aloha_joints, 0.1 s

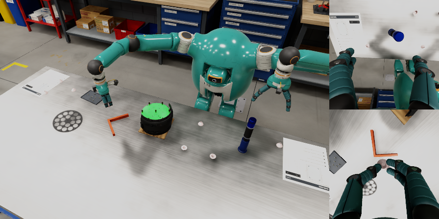R joints 104 74 -81 53 102 -98 -45, 566 -478 206, -12 1 -99, 67 74 -7, 10, tips 0 -15 146, 12 13 147, -12 13 147. L joints 106 95 -54 119 -64 105 -35, 381 301 326, 1 0 -100, 0 -100 0, 126, tips 0 75 145, 12 -74 147, -12 -74 147. Torso joints 428. Base. Camera 1301 191 1007, -68 -31 -67, -41 91 -1
[1.844, 1.652, -0.945, 2.076, -1.111, 1.835, -0.613, 1.00, 0.000, 0.075, 0.145, 0.012, -0.074, 0.147, -0.012, -0.074, 0.147, 1.814, 1.291, -1.407, 0.926, 1.773, -1.712, -0.788, 0.08, 0.000, -0.015, 0.146, 0.012, 0.013, 0.147, -0.012, 0.013, 0.147, 0.428, 0.000, 0.000, 0.000]

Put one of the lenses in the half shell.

[1.821, 1.648, -0.963, 2.082, -1.124, 1.814, -0.618, 1.00, 0.000, 0.075, 0.145, 0.012, -0.074, 0.147, -0.012, -0.074, 0.147, 1.820, 1.292, -1.361, 1.097, 1.771, -1.739, -0.856, 0.00, 0.000, -0.009, 0.144, 0.012, 0.009, 0.145, -0.012, 0.009, 0.145, 0.435, 0.000, 0.000, 0.000]
